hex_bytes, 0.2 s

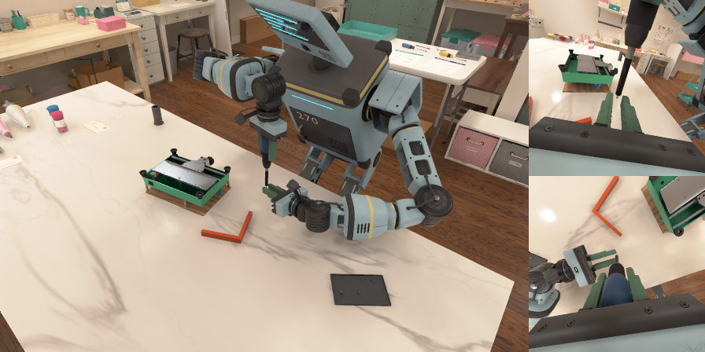R 12 579 877, -1 100 -1, -63 0 78, 34. L 18 711 868, -65 14 75, 75 0 66, 15. Base. Camera 827, 0 60 80, 100 -1 0

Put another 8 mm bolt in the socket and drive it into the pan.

800800800800800800FF8800800800800800800DD2800800800
